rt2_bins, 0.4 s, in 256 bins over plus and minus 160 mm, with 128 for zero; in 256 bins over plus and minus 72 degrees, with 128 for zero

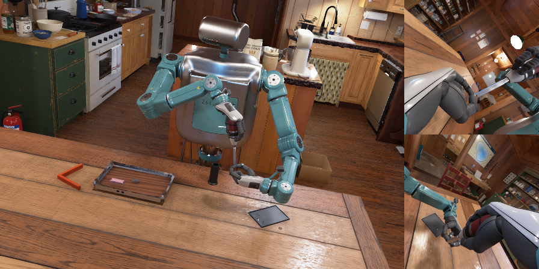R 423 113 320, 5 16 -99, 65 74 16, 25, tips 16 25 124, 24 66 125, 6 66 124. L 428 132 195, -70 -68 21, -68 73 11, 0, tips 18 -39 106, 19 -52 108, 7 -45 63. Base. Camera 1664 115 911, -89 -9 -44, -16 98 12

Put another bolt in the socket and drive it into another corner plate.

0 128 128 128 128 128 128 227 128 128 128 128 128 128 128 128 128 127 127 128 128 128 128 255 128 128 128 128 128 128 128 128 128 128 128 128
